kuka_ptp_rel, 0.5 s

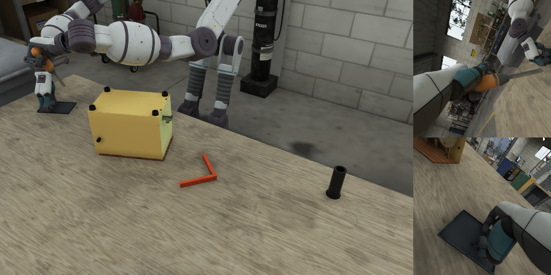R joints 47 56 -45 82 75 -42 -20, 715 -426 3, 0 1 -100, 87 50 0, 2, tips 24 42 133, 27 74 135, 9 54 92. L joints 74 2 -34 60 76 -56 -83, 923 -189 325, 55 -40 -74, 17 91 -37, 0, tips 85 -117 98, 31 -39 87, 7 -40 73. Torso joints 523. Base. Camera 1609 871 856, -71 -39 -58, -48 88 0

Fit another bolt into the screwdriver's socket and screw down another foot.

R: PTP_REL {A1 0.42, A2 0.56, A3 0.26, A4 1.13, A5 -0.28, A6 -0.90, A7 1.03}
R: GRIP(2.3)
R: SET_middle({middle_x 0.0, middle_y -0.3, middle_z 1.3})
L: PTP_REL {A1 0.01, A2 -0.02, A3 0.01, A4 -0.06, A5 0.02, A6 0.00, A7 -0.04}
